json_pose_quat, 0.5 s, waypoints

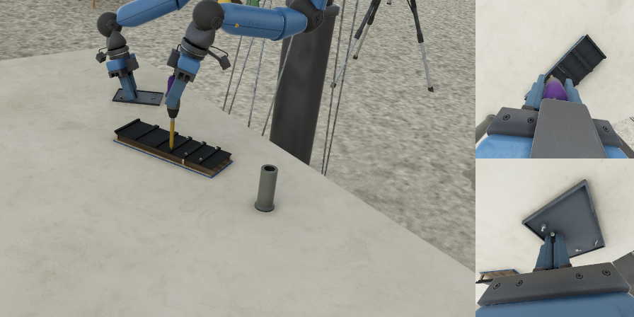R 418 -195 19, -17 32 -93, -88 -47 0, 7. L 510 176 173, 29 -18 -94, -54 -84 -1, 37. Base. Camera 1222 1281 735, -57 -67 -48, -79 61 9
{"right": {"position": [0.418, -0.195, 0.019], "rotation": [0.096, -0.843, 0.505, 0.158], "gripper": 0.007}, "left": {"position": [0.510, 0.176, 0.173], "rotation": [0.046, 0.944, -0.279, 0.170], "gripper": 0.037}, "base": [0.000, 0.000, 0.000]}

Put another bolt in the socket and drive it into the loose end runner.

{"right": {"position": [0.419, -0.194, 0.018], "rotation": [0.095, -0.844, 0.504, 0.158], "gripper": 0.017}, "left": {"position": [0.511, 0.176, 0.163], "rotation": [0.045, 0.945, -0.279, 0.167], "gripper": 0.027}}
